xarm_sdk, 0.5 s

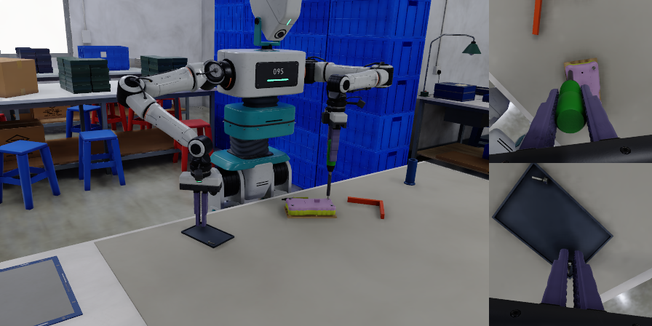R 302 -412 786, 0 0 -100, -65 -76 0, 8. L 397 66 968, 0 0 -100, 87 -50 0, 32. Base. Camera 1428 -1003 1401, -79 53 -31, 55 83 3
right.set_servo_cartesian([301.6, -411.8, 786.3, -180.0, 0.0, -40.6])
right.set_gripper_position(55)
left.set_servo_cartesian([397.3, 66.3, 967.9, 179.9, 0.1, 60.0])
left.set_gripper_position(212)
base.move(0.0, 0.0, 0.0)

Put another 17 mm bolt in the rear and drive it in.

right.set_servo_cartesian([315.6, -420.0, 778.4, -180.0, 0.1, -40.6])
right.set_gripper_position(38)
left.set_servo_cartesian([397.1, 66.5, 969.0, 179.9, 0.1, 60.0])
left.set_gripper_position(0)
base.move(-0.2, 0.0, 0.0)
